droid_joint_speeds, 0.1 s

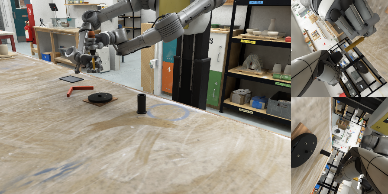R joints 52 54 -91 81 10 54 -35, 621 -116 157, 58 79 -21, -80 60 7, 0, tips 19 46 122, 20 56 123, 7 48 68, -11 47 60. L joints 70 14 -95 93 -16 -97 20, 670 -71 287, 79 61 -5, -61 79 5, 0, tips 23 -64 115, 22 -41 73, 6 -40 72, -10 -37 66. Torso joints 781. Base. Camera 1307 857 457, -69 -63 -35, -67 74 1

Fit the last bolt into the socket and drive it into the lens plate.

[0.00, 0.00, 0.00, -0.01, 0.00, 0.00, 0.00, 1.00, -0.009, 0.002, -0.003, 0.000, 0.000, 0.000, 0.000, 0.000, 0.000, 0.000, 0.000, 0.000, 0.08, 0.02, -0.03, 0.05, 0.08, -0.02, 0.04, 1.00, 0.000, 0.000, 0.000, 0.000, 0.000, 0.000, 0.000, 0.000, 0.000, 0.000, 0.000, 0.000, 0.003, 0.000, 0.000, 0.00]
